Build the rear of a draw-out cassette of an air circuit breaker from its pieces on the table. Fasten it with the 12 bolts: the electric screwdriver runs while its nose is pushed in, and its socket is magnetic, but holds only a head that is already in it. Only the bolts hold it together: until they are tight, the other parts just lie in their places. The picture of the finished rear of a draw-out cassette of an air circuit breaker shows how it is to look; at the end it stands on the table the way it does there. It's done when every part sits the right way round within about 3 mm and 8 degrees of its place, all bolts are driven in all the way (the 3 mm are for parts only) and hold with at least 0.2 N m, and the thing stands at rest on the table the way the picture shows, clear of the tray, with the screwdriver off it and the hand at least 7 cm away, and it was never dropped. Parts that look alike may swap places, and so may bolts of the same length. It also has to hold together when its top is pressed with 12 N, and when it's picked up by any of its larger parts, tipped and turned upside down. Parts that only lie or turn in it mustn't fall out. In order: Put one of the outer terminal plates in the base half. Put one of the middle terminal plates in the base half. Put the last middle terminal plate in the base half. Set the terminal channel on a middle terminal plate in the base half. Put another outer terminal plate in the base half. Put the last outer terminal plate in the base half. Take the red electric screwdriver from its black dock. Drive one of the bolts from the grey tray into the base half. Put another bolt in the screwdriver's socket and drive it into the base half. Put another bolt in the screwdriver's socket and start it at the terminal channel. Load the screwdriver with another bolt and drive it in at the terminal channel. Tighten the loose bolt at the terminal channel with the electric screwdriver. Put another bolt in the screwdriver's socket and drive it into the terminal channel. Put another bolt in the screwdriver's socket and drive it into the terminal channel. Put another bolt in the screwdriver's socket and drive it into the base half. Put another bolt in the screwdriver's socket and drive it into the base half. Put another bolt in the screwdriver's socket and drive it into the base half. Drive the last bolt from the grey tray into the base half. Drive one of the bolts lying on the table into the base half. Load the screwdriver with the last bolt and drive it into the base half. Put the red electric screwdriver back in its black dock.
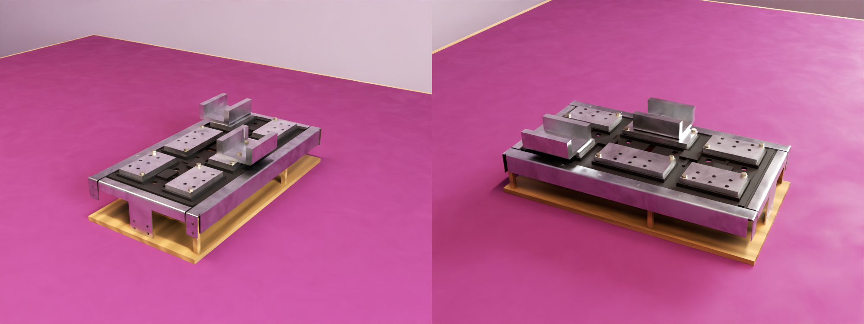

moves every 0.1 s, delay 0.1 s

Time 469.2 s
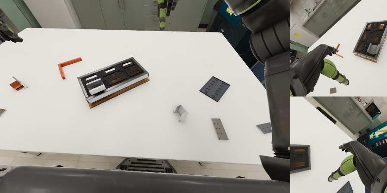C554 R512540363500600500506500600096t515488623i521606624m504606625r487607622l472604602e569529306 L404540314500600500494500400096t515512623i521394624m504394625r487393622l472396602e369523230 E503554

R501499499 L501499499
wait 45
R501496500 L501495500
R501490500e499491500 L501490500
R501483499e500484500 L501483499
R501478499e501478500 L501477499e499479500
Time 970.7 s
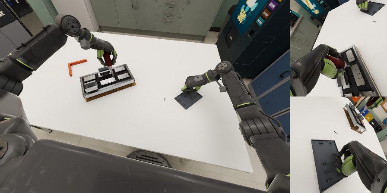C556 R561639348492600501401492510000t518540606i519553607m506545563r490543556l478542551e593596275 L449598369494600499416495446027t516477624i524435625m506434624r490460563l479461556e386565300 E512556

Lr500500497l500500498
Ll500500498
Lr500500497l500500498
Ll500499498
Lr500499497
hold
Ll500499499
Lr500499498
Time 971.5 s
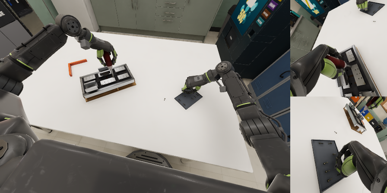C556 R561639348492600501401492510000t518540606i519553607m506545563r490543556l478542551e593596275 L449598369494600499416495446027t515477624i524435625m506434624r490460559l479459552e386565300 E512556

hold
hold
Lr500499499
hold
hold
Lr500499499
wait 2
Lr500499499
hold
Lt500487497
Lr500499499
Li498509497
hold
Rt501504498
Lm501507498r500499499
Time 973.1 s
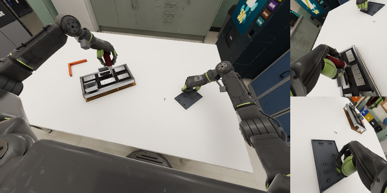C556 R561639348492600501401492510000t518540606i519553607m506545563r490543556l478542551e593596275 L449598369494600499416495446027t515477624i524435625m506434624r490458557l478458551e386565300 E512556

hold
hold
hold
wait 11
Lm499507497
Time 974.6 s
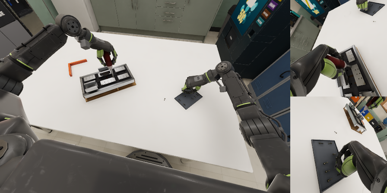C556 R561639348492600501401492510000t518540606i519553607m506545563r490543556l478542551e593596275 L449598369494600499416495446027t515477624i524436625m507434625r490458557l478458551e386565300 E512556

hold
hold
hold
Li499508498
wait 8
R500498499500500501500
hold
R498496498499501502500
R497493498498502503500 L500500498
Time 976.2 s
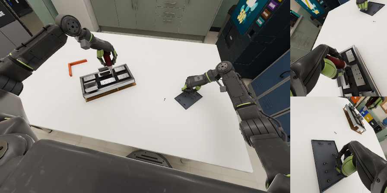C556 R561639348491600501401491510000t518540606i519553607m506545563r490543556l478542551e593595275 L449598369494600499416495446027t515477624i524435625m506434625r490458557l478458551e386565300 E512556

R495490498497504506500 L500499498
R493487498495506509500 L500497499500500500500
R492486498493508511500 L500494499i498509497
R493486498492509512500 L500490499
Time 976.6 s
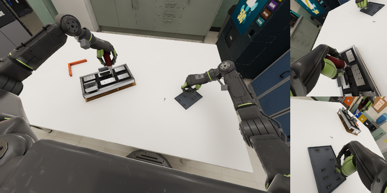C556 R558634347480598496403481518000t518540606i519553607m506545563r490543556l478542551e593596275 L449598369494600499416495446027t515477624i524435625m506434625r490458557l478458551e386565300 E512556

R492488497491509513500 L501483499
R491489497491508513500 L502477498
R491489497490508513500 L506475496
R491489497490508513500 L512475494500501499500
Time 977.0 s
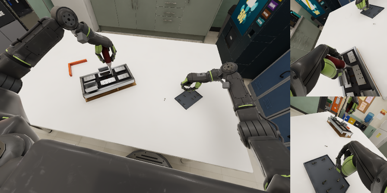C556 R554629347461591487412467533000t518540606i519553607m506545563r490543556l478542551e592598274 L449591369494600499416495446027t515477624i523436625m506434625r490458557l478458551e387563301 E512556

R491489497490508512500 L520475491500501498500
R490490498489508512500 L526475489500501497500i499508498
R488490498488507512500 L529476487500501497500
R487490497488507511500 L531478486500501496500
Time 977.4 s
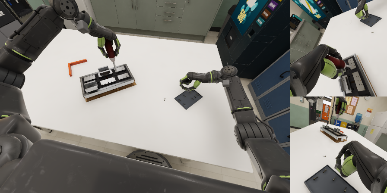C556 R549624346443579479424458550000t518540606i519553607m506545563r490543556l478542551e590600273 L458581365498600499415498447027t515477624i524436625m506434625r490458557l478458551e390561304 E512556

R487491496488507511500 L531480485500502496500
R488491496488507511500 L532481484500502496500
R488491496488506511500 L532482484500501496500e512494510
R487490496487506511500 L533483485500501496500
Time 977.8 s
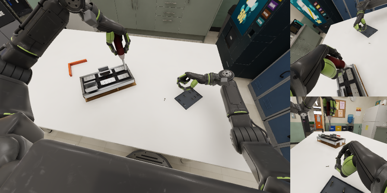C556 R542620344429564472437457564000t518540606i519553607m506545563r490543556l478542551e587604271 L472574359503600499414503449027t515477624i524436625m506434625r490458557l478458551e394560308 E512556

R486491496487505511500e496509495 L533484486500501496500
R487493496486505511500 L534486486500501497500
R488492497486504511500 L534485486500501497500
R488491497486504511500 L534485485500502496500e518493511
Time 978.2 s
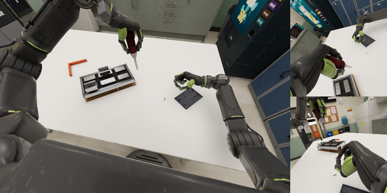C556 R536616343417545467449462577000t518540606i519553607m506545563r490543556l478542551e585608268 L486568353508600499413507451027t515477624i524436625m506434625r490458557l478458551e401558313 E512556

R487492497486503510500e492508495 L534486484501502496500
R487493497486503510500 L534486484501501496500e520495511
R487494496486502510500 L534488484500501496500t501486497
R488491497486502510500 L534485486500501495500
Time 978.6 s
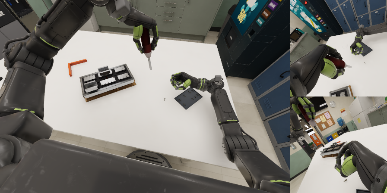C556 R531613342411527464457471585000t518540606i519553607m506545563r490543556l478542551e582612265 L499563348513599499413511452027t515477624i524436625m506434625r490458557l478458551e409556318 E512556

R488495497485501510500 L530489487500502496500
R489494497485501510500 L525489488500501496500
R489494497485500510500 L517491491
R489493497486500510500 L509494494501501499500
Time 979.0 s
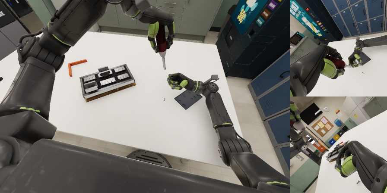C556 R525610341408504462462485591000t518540606i519553607m506545563r490543556l478542551e578615263 L512559342519598498413516454027t515477624i524436625m506434625r490458557l478458551e418555322 E512556

R489494497487499509500 L504496496
R490494497490499507500
R493495497493499504500
R496497498496500503500
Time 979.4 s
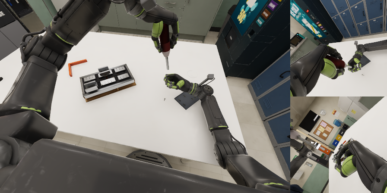C556 R521607341409484462462498593000t518540606i519553607m506545563r490543556l478542551e575617261 L515558341520598499413517455027t515477624i524436625m506434625r490458557l478458551e420554322 E512556

R498498499
hold
R500498499500500500500
hold
hold
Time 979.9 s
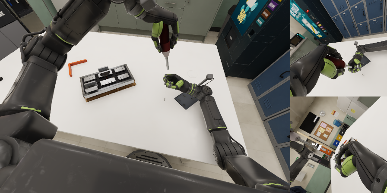C556 R520606341409481463462500593000t518540606i519553607m506545563r490543556l478542551e574618260 L515558341520598499413517455027t515477624i524436625m506434625r490458557l478458551e420554322 E512556

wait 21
L500499499
L502502499500500502500
L504505499500501504500
L510511499501503507500
L515519500501505511500
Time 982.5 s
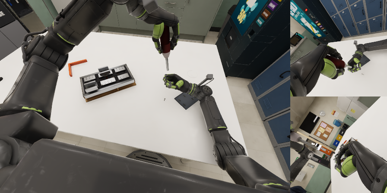C556 R520606341409481463462500593000t518540606i519553607m506545563r490543556l478542551e574618260 L516559341517598499412515455027t515477624i524436625m506434625r490457557l478458551e422554323 E512556

L516524500501505513500
L515526499501505512500i498508497
L510520499501503509500
L505511499501502505500
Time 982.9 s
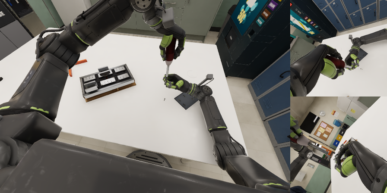C556 R520606341409481463462500593000t518540606i519553607m506545563r490543556l478542551e574618260 L522570341500600499407500462027t515477624i524436625m506434625r490457557l478458551e431553325 E512556

L501504499
L499501499e499499500
hold
hold
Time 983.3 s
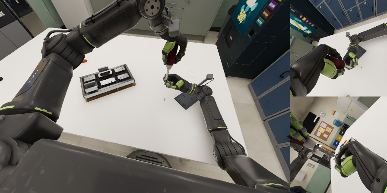C556 R520606340409481463462500593000t518540606i519553607m506545563r490543556l478542551e574618260 L523574342495600500407496464027t515477624i523436625m506434624r490458557l478458551e433554325 E512556

hold
hold
hold
Li499508498
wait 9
Lt500486497
Ri500496498
hold
